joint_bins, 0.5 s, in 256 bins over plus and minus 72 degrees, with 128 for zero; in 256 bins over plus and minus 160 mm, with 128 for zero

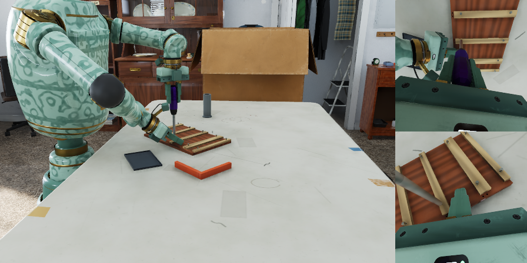R joints 69 26 -116 109 8 -69 -64, 445 -11 24, 69 41 -60, 51 -86 0, 0. L joints 85 17 -84 104 117 -116 70, 419 22 178, 0 0 -100, 81 58 0, 27. Torso joints 316. Base. Camera 684 -1241 458, -13 94 -30, 99 13 -1

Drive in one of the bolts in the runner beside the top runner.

128 128 128 128 128 128 128 0 138 128 116 128 128 143 122 0 128 128 128 128
